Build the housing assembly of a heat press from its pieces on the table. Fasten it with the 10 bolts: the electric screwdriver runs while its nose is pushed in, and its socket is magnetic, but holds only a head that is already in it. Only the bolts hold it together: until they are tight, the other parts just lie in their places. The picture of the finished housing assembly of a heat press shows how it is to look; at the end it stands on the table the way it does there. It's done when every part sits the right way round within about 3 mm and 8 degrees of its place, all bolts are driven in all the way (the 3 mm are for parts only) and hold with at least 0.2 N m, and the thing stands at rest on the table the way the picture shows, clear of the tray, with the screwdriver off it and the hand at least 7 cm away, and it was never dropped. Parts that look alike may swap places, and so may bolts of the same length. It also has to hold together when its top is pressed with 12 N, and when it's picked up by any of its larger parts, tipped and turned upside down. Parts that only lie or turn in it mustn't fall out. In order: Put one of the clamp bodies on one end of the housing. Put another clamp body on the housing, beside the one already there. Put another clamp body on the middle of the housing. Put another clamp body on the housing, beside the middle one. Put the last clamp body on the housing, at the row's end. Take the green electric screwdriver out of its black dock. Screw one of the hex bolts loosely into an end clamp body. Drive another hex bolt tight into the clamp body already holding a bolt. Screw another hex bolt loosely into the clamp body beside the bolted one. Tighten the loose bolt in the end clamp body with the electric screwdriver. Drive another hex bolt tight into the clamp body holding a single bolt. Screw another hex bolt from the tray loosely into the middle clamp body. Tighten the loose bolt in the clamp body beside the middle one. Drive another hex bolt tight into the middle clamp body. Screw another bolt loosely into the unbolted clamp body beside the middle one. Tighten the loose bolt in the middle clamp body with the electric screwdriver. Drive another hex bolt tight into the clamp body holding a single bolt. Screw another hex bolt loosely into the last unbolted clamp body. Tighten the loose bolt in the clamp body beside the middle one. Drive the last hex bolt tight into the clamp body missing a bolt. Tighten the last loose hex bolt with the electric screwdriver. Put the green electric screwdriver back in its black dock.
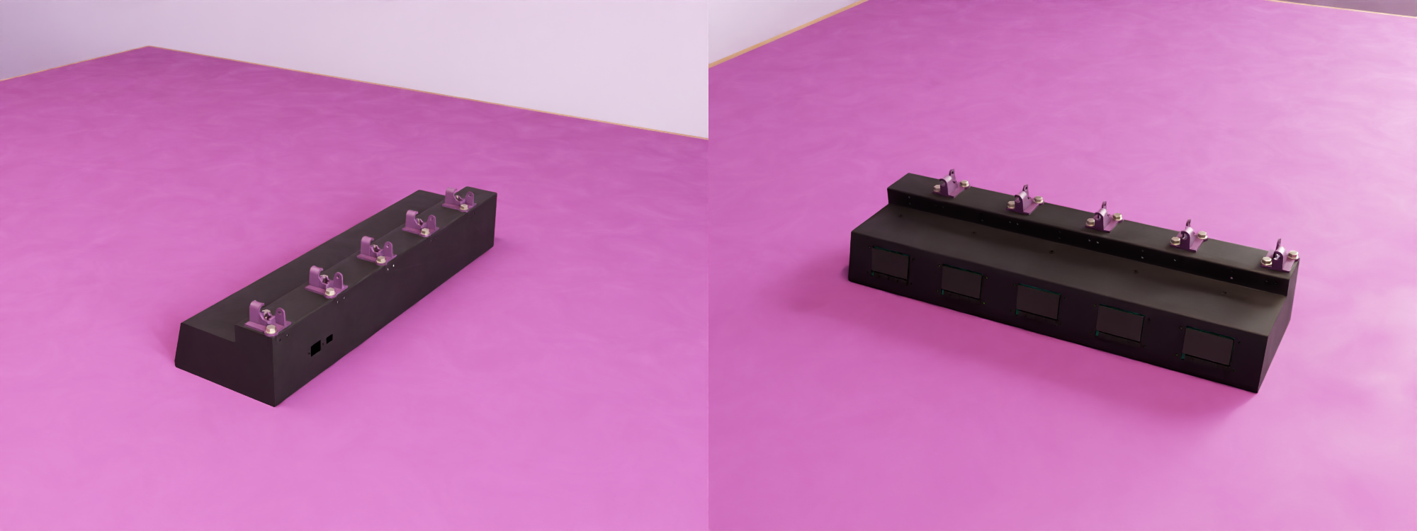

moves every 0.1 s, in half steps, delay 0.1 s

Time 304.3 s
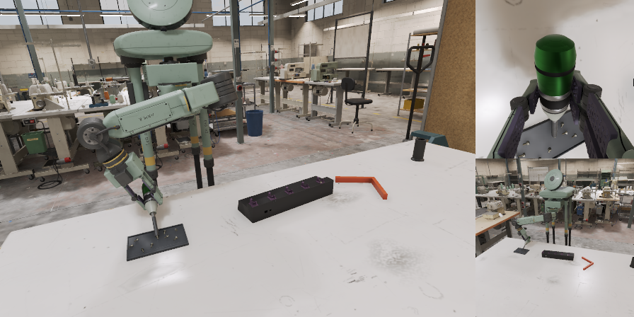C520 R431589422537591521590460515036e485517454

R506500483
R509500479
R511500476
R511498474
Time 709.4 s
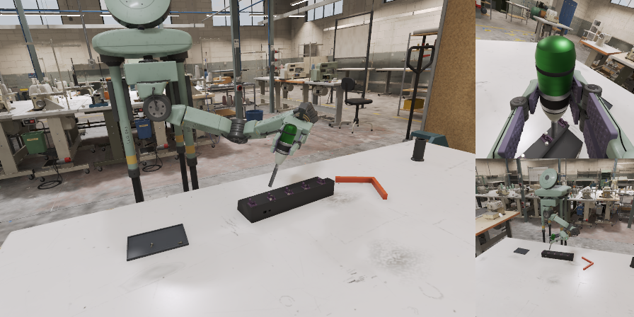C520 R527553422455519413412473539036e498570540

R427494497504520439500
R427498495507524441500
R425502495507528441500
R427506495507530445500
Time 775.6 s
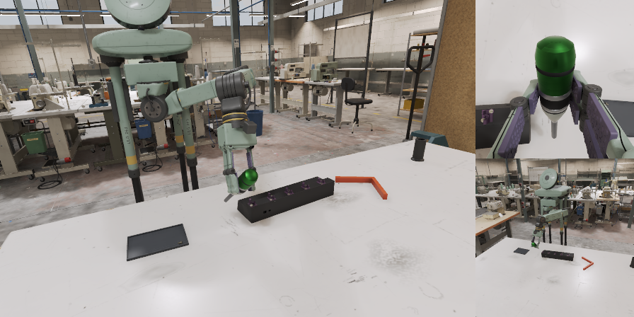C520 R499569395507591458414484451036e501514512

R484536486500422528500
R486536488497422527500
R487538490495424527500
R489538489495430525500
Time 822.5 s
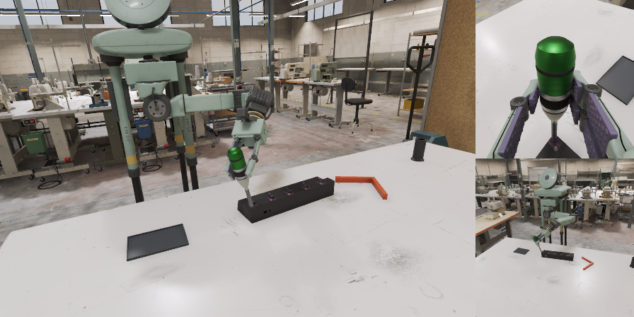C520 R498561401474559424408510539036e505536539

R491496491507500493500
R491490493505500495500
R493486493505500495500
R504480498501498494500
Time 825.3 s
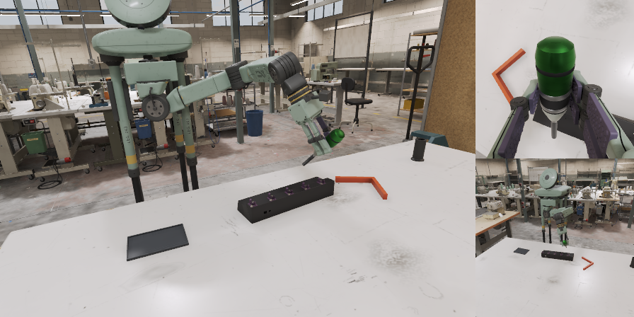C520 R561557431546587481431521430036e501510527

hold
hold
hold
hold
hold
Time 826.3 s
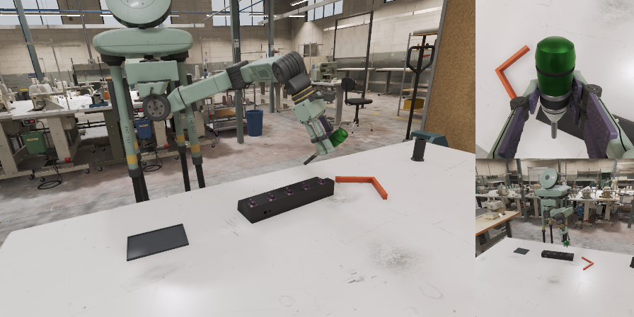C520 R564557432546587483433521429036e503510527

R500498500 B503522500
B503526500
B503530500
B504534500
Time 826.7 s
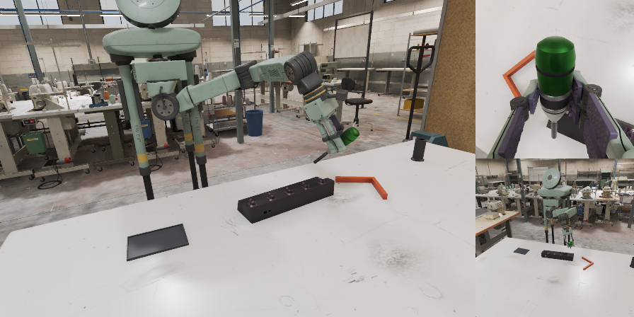C520 R573557435546587483433521429036e512510529

B505536500
B505538501
B505541501
B505541500
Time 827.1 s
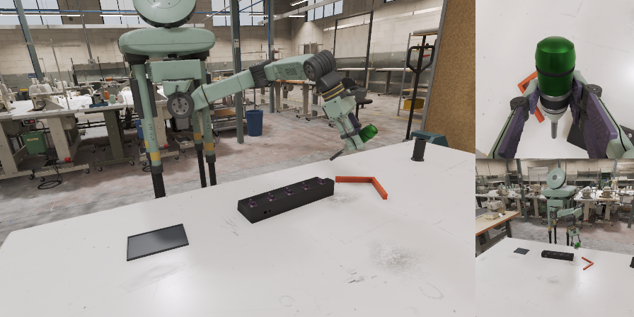C520 R589557439546587483433521429036e527510534

B505542500
B505542500
B505542500
B505541500
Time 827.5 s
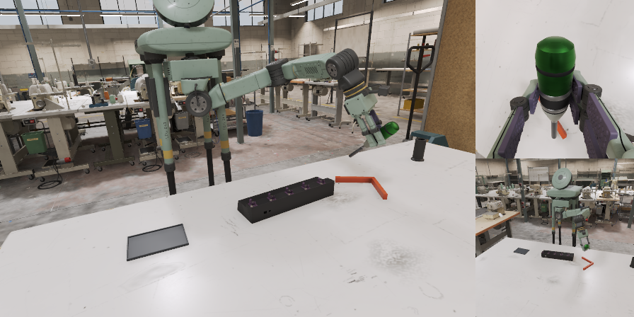C520 R607557445546587483433521429036e545510539

B505540500
B505537500
B505535500
B504532500
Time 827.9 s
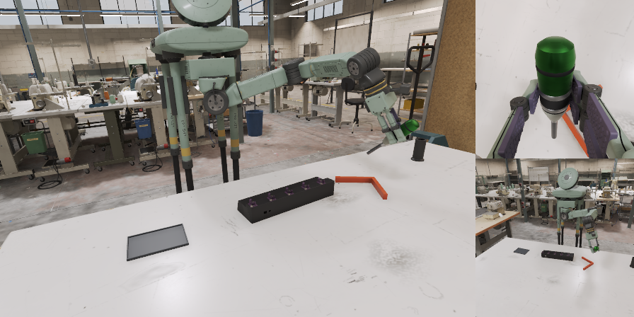C520 R624557450546587483433521429036e562510544

B503529501
B503525501
B503521500
B502516500
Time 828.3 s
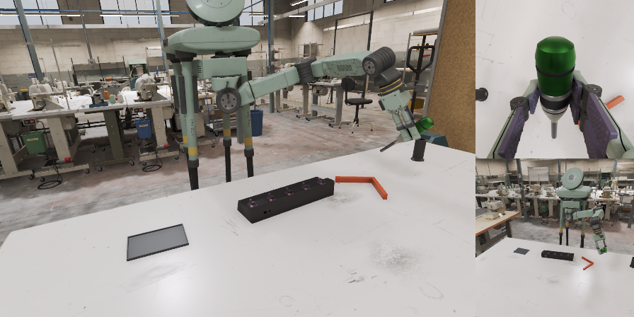C520 R637557454546587483433521429036e575510548

B501511500
B501506500
hold
hold
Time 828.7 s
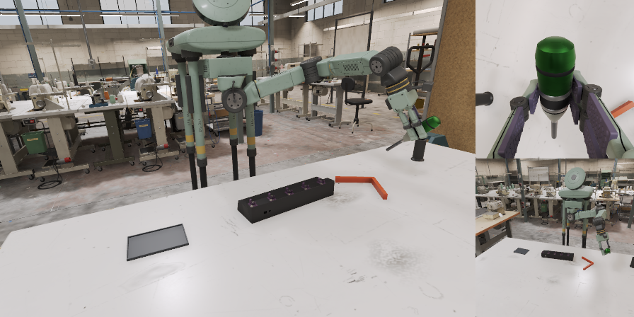C520 R642557455546587483433521429036e580510550

hold
hold
hold
hold
hold
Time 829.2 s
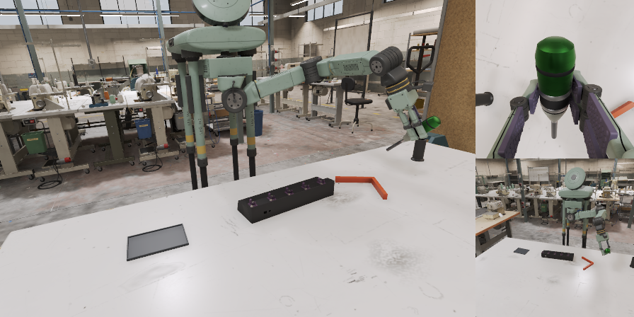C520 R642557455546587483433521429036e580510549

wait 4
R500496502
R512492515502490498500
R524488533503478496500
R534484548503464492500
R542480559502454488500
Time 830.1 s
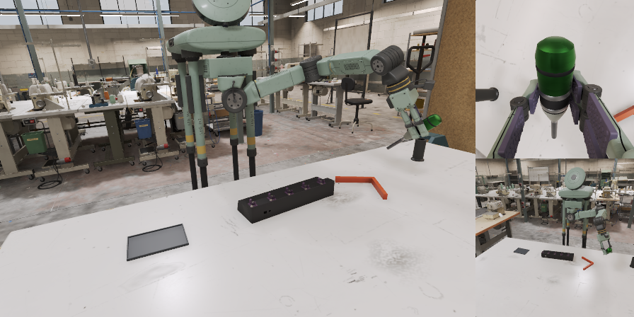C520 R645556459549587488440523424036e580509549

R549476564504450483500
R546476563503450479500
R547478565501450476500e499498490
R547478567499452474500e505514495
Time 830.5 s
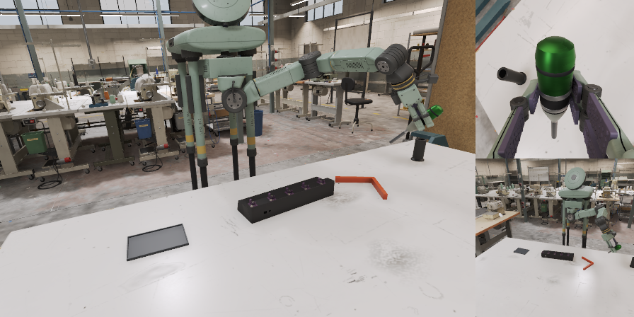C520 R655552472559580509474530408036e578505548

R547480567498454470500
R547478567498454466500
R547478567495456464500
R547478567495460462500
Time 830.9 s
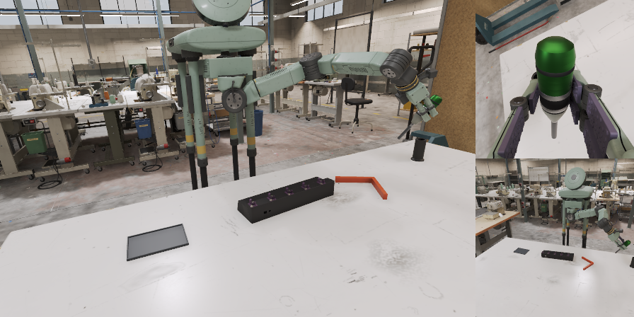C520 R665547487568566531515529406036e579507547

R545480565495464458500
R544482563494466456500
R542486557493470459500
R539492551493474459500
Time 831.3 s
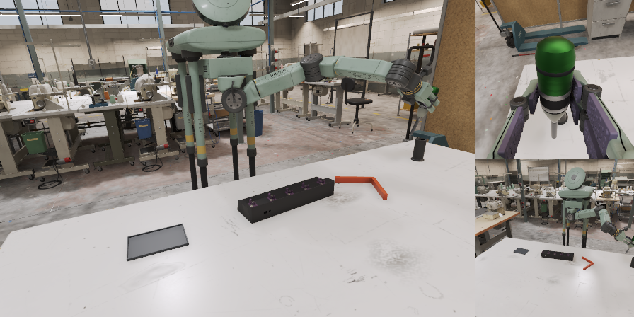C520 R676543502574546549548515414036e580508546

R529500539496484470500
R519506526498492484500
R512504515e500502498
R505502505
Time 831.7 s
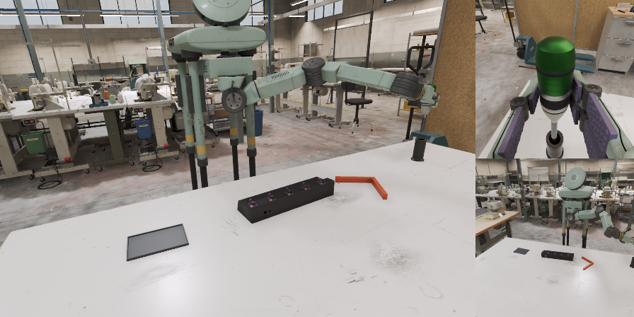C520 R682543510575532558561499421036e581512545

hold
hold
hold
R498498500500500498500
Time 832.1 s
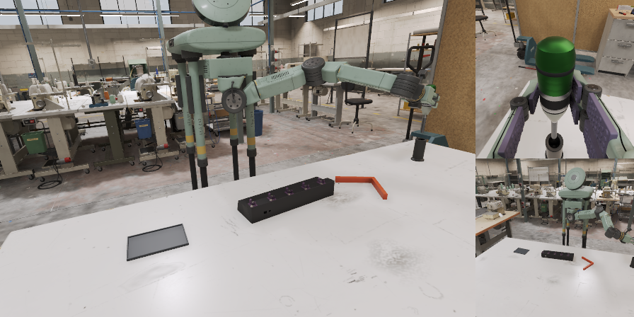C520 R683544511575532558561499421036e581512545

hold
hold
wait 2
R500508500
R500522498
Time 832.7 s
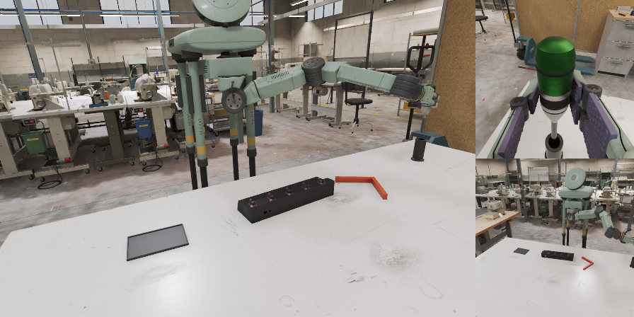C520 R683544511575531558561498421036e581512545

R500538498
R500548500
R500552502
R500556500
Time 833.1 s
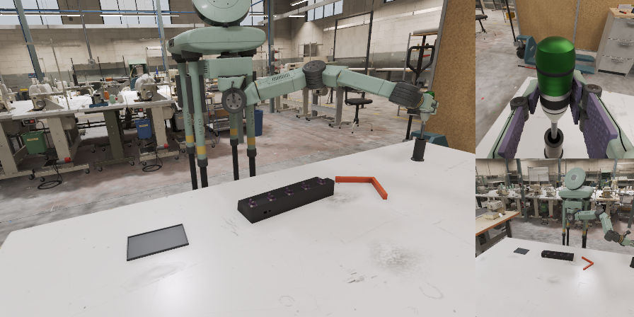C520 R683551511575531558561499421036e582516545

R498552500
R498546500
R498536500
R498528498
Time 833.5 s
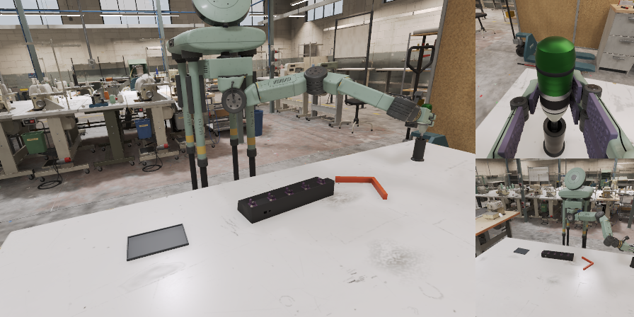C520 R683563511575531558561499421036e583522545

R500520498
R500514500
R500512500
R500510500
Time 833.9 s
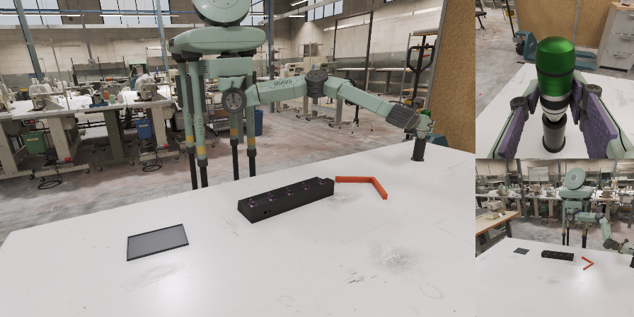C520 R683568511575531558561499421036e583525544

R502508500
R502506500
R502504500
R500502500
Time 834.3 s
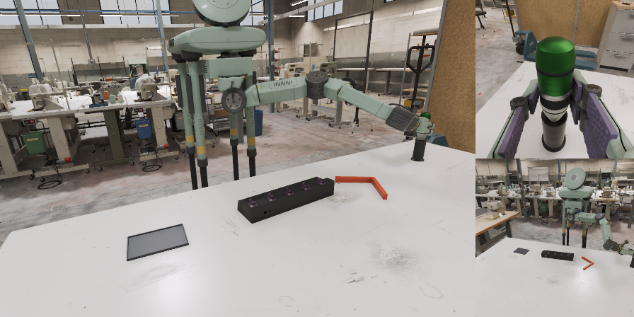C520 R683571511575531558561499421036e583526543

R498502500
hold
hold
hold
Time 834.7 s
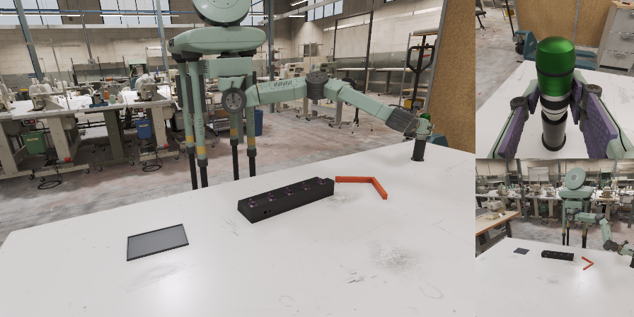C520 R683571511575531558561498421036e583526544

hold
hold
hold
hold
R500500500500500500525
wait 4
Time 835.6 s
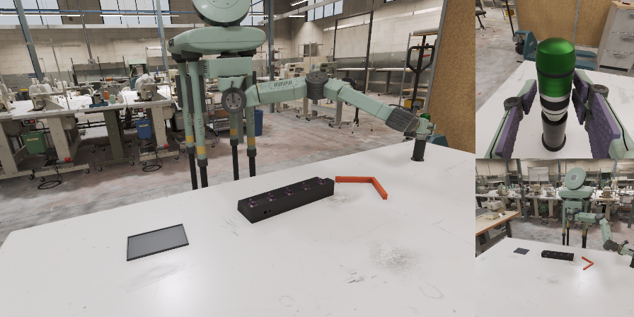C520 R683571511575531558561498421052e583526543

hold
R496498497500500500508
R484494486
R469486476
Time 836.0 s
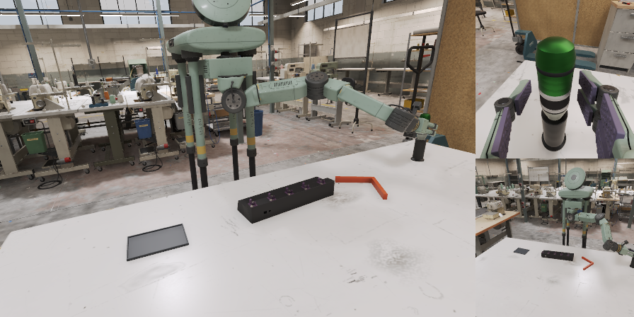C520 R683571511575531558561498421064e583526543

R453476466
R444464457
R444450453
R446432456
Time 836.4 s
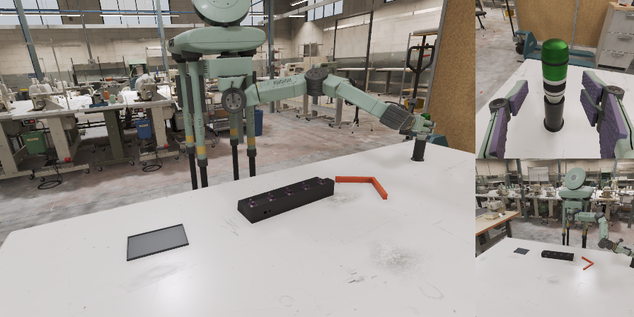C520 R673566503576531558561498421069e583522543

R453420466
R460412471
R464418474
R469426476
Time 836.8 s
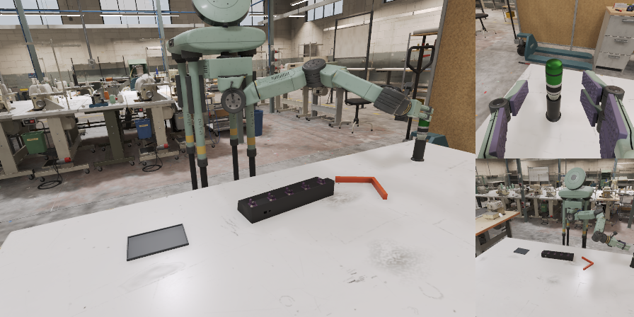C520 R663550495576531558561498421069e580512541

R478442483
R484454488
R491478493
hold
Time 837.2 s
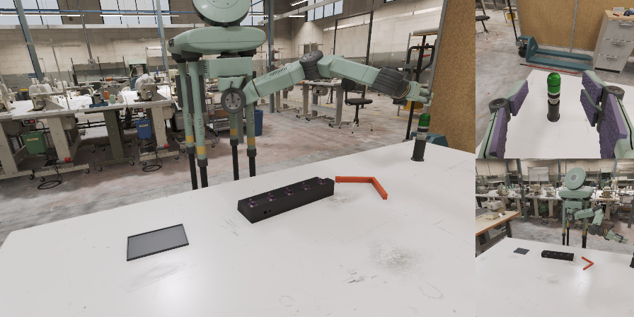C520 R657536491575531558561498421069e578505539

R500500500
hold
hold
hold
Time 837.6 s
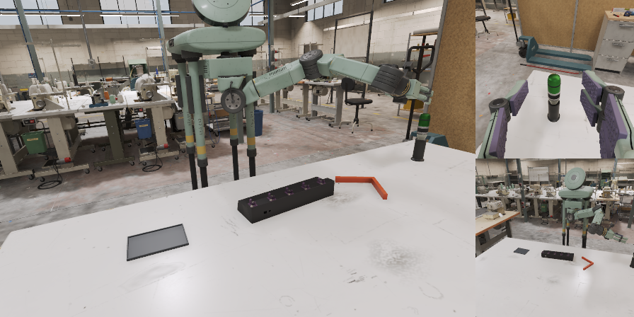C520 R657535491575531558561498421069e577505538

hold
hold
hold
hold
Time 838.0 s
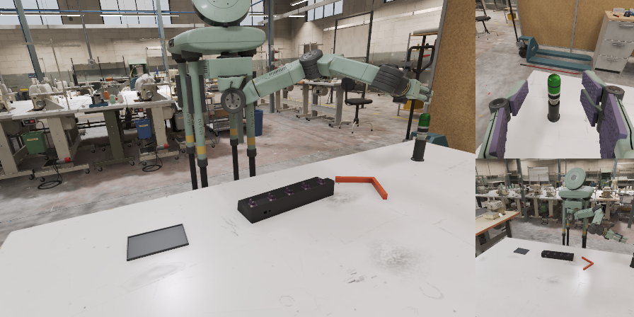C520 R657535491575531558561498421069e577505538

done
